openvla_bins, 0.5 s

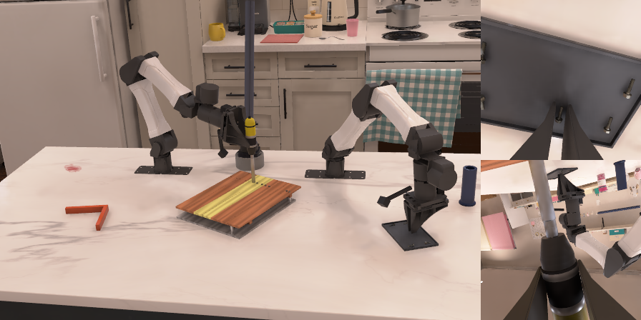R 30 -51 1975, 80 34 -50, 60 -34 72, 32. L 466 186 1740, 15 91 40, -25 -35 90, 11. Camera 1634, -6 -92 -38

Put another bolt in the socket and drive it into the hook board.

129 128 127 129 127 130 93 128 128 128 128 128 128 0
